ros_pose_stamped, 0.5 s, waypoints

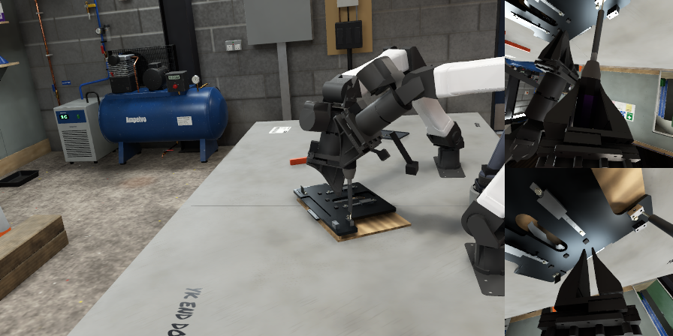R 368 66 69, 23 17 -96, -5 99 16, 11. L 338 162 180, 71 -36 -60, 46 89 1, 30. Camera 276 1222 540, 25 -91 -32, -97 -23 -10
right_pose: {position: {x: 0.3682, y: 0.0661, z: 0.0695}, orientation: {x: -0.017, y: 0.990, z: 0.082, w: 0.116}}
right_gripper: {position: 0.0108}
left_pose: {position: {x: 0.3381, y: 0.1620, z: 0.1797}, orientation: {x: 0.212, y: 0.869, z: -0.101, w: 0.435}}
left_gripper: {position: 0.0297}

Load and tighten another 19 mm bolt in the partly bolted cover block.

right_pose: {position: {x: 0.3682, y: 0.0659, z: 0.0695}, orientation: {x: -0.017, y: 0.990, z: 0.081, w: 0.116}}
left_pose: {position: {x: 0.3397, y: 0.1612, z: 0.1726}, orientation: {x: 0.213, y: 0.874, z: -0.099, w: 0.425}}
left_gripper: {position: 0.0192}
